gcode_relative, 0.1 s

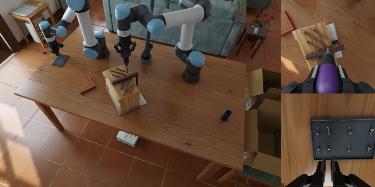R 236 -765 51, 0 1 -100, 100 8 0, 10. L 394 -11 396, 0 0 -100, -50 87 0, 35. Camera 1204 375 1169, -57 -20 -80, -34 94 0

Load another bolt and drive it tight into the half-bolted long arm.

T2 G91 G1 X0.0 Y0.0 Z-1.0 A0.0 B0.0 C0.0 S25.7
